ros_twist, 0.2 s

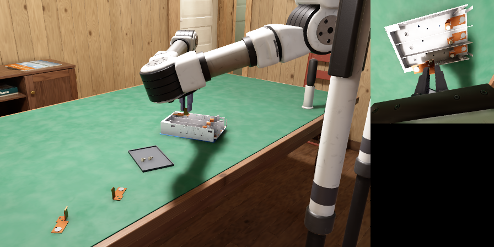R 671 -40 867, 0 0 -100, -94 -35 0, 13. Base. Camera -82 785 1224, 63 -69 -35, -74 -68 0

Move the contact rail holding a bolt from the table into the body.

twist: {linear: {x: 0.007, y: -0.004, z: -0.044}, angular: {x: 0.00, y: 0.00, z: 0.00}}
gripper: {position: 0.009}
cmd_vel: {linear: {x: 0.000, y: 0.000}, angular: {z: 0.00}}
